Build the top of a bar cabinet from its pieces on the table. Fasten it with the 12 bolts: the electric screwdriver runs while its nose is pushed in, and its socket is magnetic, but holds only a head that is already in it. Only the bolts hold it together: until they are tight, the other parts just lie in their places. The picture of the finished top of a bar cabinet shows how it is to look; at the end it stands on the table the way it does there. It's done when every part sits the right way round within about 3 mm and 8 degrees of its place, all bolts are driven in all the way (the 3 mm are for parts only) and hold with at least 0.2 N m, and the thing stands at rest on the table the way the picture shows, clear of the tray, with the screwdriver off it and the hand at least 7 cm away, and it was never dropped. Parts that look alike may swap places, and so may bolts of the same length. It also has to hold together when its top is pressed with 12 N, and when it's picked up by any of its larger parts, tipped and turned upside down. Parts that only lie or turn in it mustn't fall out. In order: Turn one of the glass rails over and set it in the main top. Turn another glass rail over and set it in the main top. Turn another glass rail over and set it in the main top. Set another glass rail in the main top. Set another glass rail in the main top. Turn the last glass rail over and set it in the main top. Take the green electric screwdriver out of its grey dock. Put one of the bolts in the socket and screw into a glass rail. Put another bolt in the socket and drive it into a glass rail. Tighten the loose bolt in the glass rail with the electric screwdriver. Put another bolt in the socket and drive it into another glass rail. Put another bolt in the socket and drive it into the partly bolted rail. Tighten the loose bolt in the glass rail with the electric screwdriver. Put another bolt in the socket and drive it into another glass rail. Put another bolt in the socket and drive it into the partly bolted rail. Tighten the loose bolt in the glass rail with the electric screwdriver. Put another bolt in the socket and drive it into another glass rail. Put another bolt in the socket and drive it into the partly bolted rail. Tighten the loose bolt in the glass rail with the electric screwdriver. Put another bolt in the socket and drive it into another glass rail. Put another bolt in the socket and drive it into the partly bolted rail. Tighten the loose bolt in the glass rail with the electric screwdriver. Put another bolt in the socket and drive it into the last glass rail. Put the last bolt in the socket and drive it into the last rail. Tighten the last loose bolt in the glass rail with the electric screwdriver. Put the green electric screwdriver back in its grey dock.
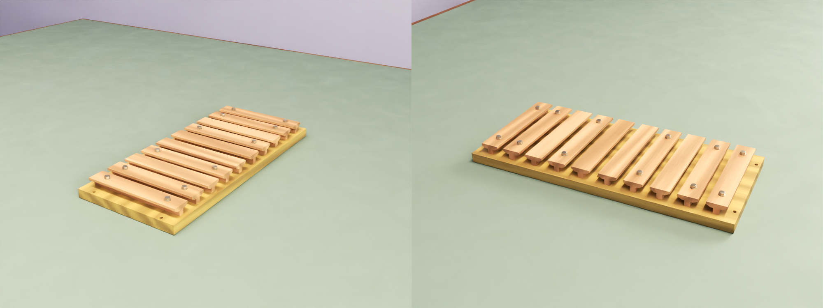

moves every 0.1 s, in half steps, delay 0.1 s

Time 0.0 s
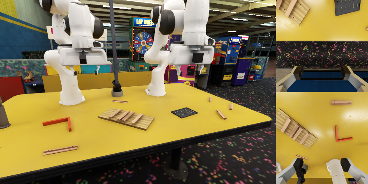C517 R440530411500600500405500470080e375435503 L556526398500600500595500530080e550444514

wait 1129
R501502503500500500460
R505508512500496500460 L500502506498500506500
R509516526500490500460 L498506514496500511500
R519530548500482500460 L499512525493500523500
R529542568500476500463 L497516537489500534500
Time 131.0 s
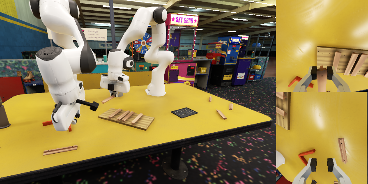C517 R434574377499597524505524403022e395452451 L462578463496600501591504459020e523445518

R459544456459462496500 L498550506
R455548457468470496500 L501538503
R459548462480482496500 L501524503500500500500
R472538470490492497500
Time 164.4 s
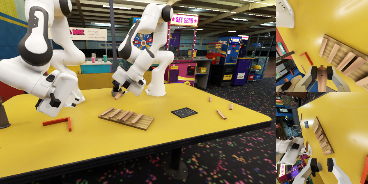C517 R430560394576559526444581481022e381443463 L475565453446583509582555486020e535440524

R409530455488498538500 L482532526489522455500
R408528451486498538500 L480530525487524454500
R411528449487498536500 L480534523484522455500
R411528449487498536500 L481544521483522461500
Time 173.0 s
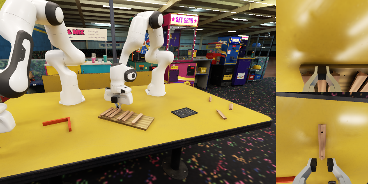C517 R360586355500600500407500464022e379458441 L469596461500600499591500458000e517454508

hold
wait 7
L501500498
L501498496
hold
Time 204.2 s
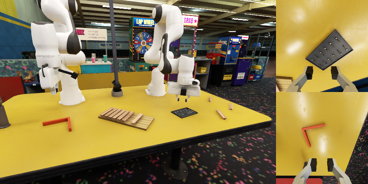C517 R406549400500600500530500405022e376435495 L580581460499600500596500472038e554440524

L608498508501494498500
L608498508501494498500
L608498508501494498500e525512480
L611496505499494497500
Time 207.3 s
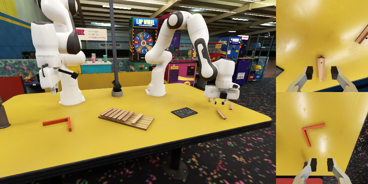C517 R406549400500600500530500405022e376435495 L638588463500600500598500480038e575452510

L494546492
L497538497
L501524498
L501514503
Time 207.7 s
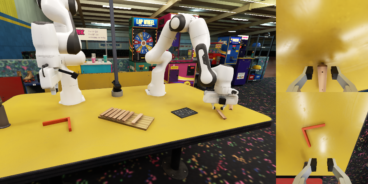C517 R406549400500600500530500405022e376435495 L637597462500600500598500481038e579458505

hold
L500502500
hold
L500500500500500500462
hold
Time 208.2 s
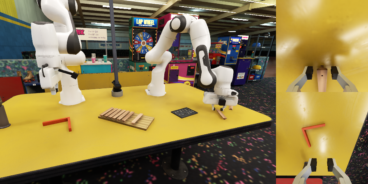C517 R406549400500600500530500405022e376435495 L637598462500600500598500481038e579459504

hold
hold
hold
hold
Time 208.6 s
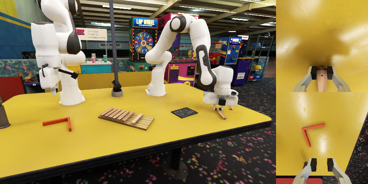C517 R406549400500600500530500405022e376435495 L637598462500600500598500481021e579459504

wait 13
L500494500
L500480500
L498458499
L498432499
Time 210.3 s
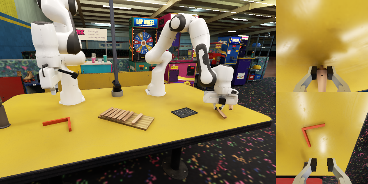C517 R406549400500600500530500405022e376435495 L637595462500600500598500481021e579458505

L492412498
L470408495
L444422493502502501500
L418450489502506501500
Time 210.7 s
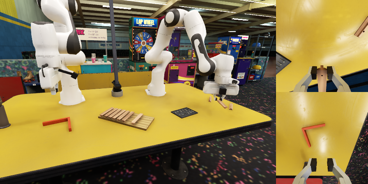C517 R406549400500600500530500405022e376435495 L631576461501600499598499481021e568445518

L401478488502506501500
L393498488500506500500
L395504488499506502500
L394502490499506502500
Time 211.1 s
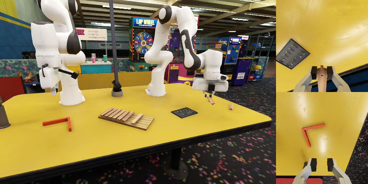C517 R406549400500600500530500405022e376435495 L612574459501600499597499477021e562442523

L397498489501506503500
L395498486502506501500
L394502484502506501500
L394504484499506502500
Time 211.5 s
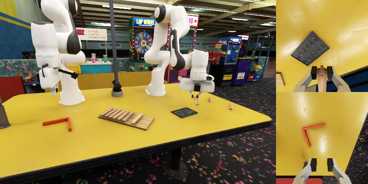C517 R406549400500600500530500405022e376435495 L590574456501600500596499473021e556439527

L395506486499508502500
L393504488499508502500
L393502488499506502500
L392502492499506502500
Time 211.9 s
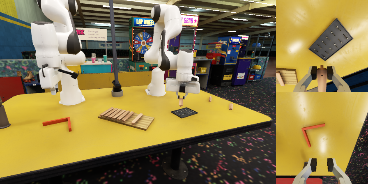C517 R406549400500600500530500405022e376435495 L567574453500600500595500469021e551438528

L392502492500506500500
L395500488500506500500
L397500487499506502500
L398500485499506502500
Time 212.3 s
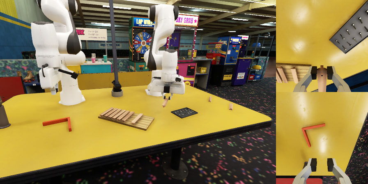C517 R406549400500600500530500405022e376435495 L545575451501600500594499465021e546438528

L394500484500506500500
L392500483500508500500
L392504483
L394508484499506502500
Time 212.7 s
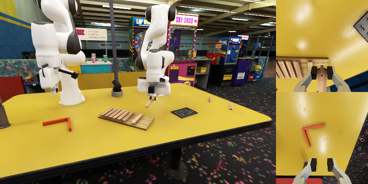C517 R406549400500600500530500405022e376435495 L519575447501600500592499461021e539440523

L404518485499506502500e464518466
L428538490499506502500
L453554496
L480550498
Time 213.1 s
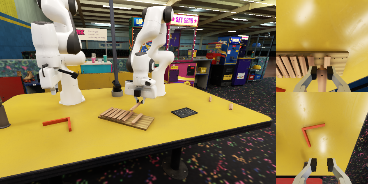C517 R406549400500600500530500405022e376435495 L503582445500600500591500458021e533445514

L496536499
hold
L502506501
hold
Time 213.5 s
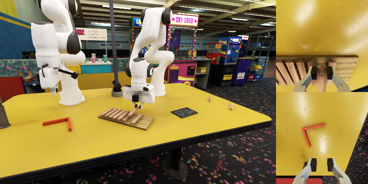C517 R406549400500600500530500405022e376435495 L502587445500600500591500458021e531447511

L502500501
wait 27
L500504500
L500516500
L499528502
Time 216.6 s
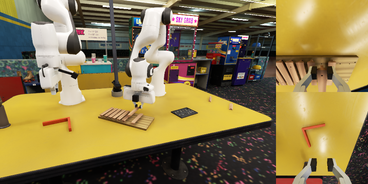C517 R406549400500600500530500405022e376435495 L502587445500600500591500458021e531447511

L500532500
L498530499
L500524500
L499518502
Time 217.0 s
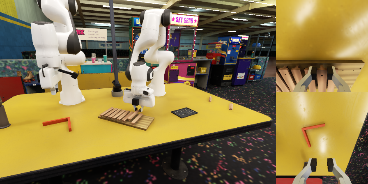C517 R406549400500600500530500405022e376435495 L502594445500600500591500458021e529452505

hold
L500502500499500502514
L500502500499500502508
L500502500500500500500
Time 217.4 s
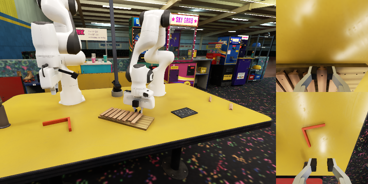C517 R406549400500600500530500405022e376435495 L502595445499600499591500458021e529452504

hold
hold
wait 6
L504500508
L506500514
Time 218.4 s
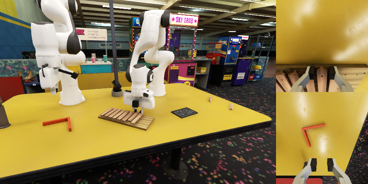C517 R406549400500600500530500405022e376435495 L502596445499600499591500458029e529452504

L509502518
L510502516501500498500
L507502513
hold
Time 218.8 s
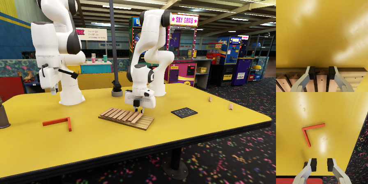C517 R406549400500600500530500405022e376435495 L504596448500600500591500458029e529451505

hold
L500500500500500500471
hold
hold
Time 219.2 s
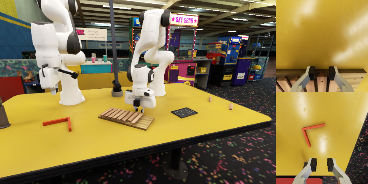C517 R406549400500600500530500405022e376435495 L504596449500600500591500458016e529451506

hold
hold
L499498496
L497498491
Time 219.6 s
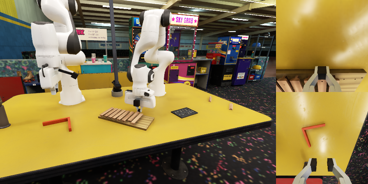C517 R406549400500600500530500405022e376435495 L504596449500600500591500458000e529451506

L493498483
L491500481
L493500483
L493500487
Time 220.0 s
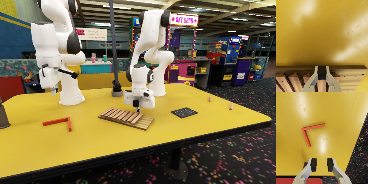C517 R406549400500600500530500405022e376435495 L503596446500600500591500458000e529452505

hold
hold
hold
hold
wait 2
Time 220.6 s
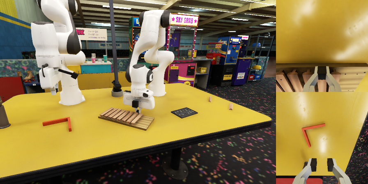C517 R406549400500600500530500405022e376435495 L502596445500600500591500458000e529452504

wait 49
L501494504
L503484509
L511460512
L520436510500500500536
L550442509
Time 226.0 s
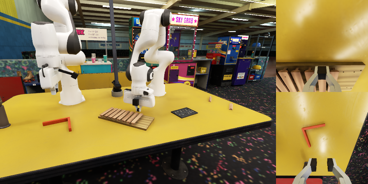C517 R406549400500600500530500405022e376435495 L504590446500600499591499458000e532447511

L588470515502502501500
L613492520
L613496520
L609496521500502500500
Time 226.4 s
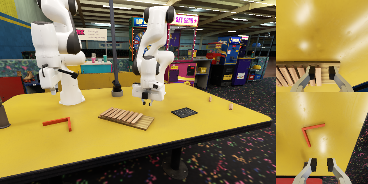C517 R406549400500600500530500405022e376435495 L522584450500600500590500456036e540442518

L609498519
L609500521
L611500522501500498500
L609500525
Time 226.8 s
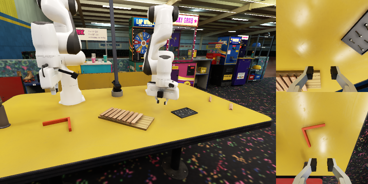C517 R406549400500600500530500405022e376435495 L545583454499600499589500455036e547441521

L606500531501502498500
L603496534
L601492538
L601492540500500500500
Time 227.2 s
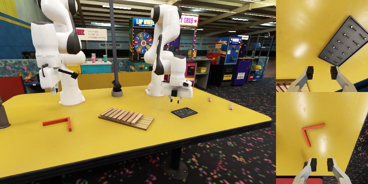C517 R406549400500600500530500405022e376435495 L568583461500600499589500454036e553439525

L596498542
L583500542
L572498539501500498500
L572498539
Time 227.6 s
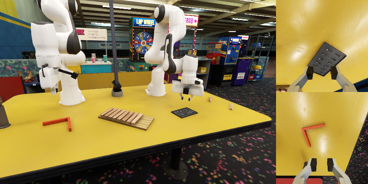C517 R406549400500600500530500405022e376435495 L585582469499600499588500453036e556439527

L579500543
L587500552501502498500
L591496558
L592494562
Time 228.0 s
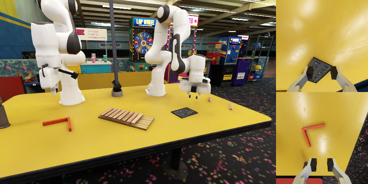C517 R406549400500600500530500405022e376435495 L604582480500600499588500452036e562439531

L592494562500500500500
L589498563
L586500566
L581500571503502499500
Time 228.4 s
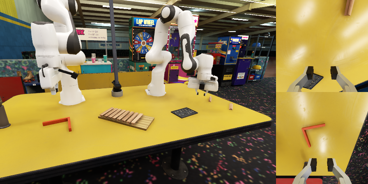C517 R406549400500600500530500405022e376435495 L621581491500600499587500451036e566439533

L579498575
L576498578
L575498582500500500500
L575498584
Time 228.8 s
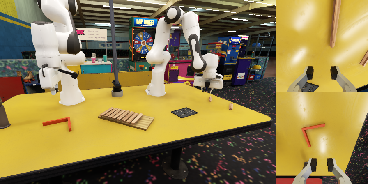C517 R406549400500600500530500405022e376435495 L638580507500600500587500450036e572441534

L576502586
L576510578501500498500
L572522564
L556528542e548530481
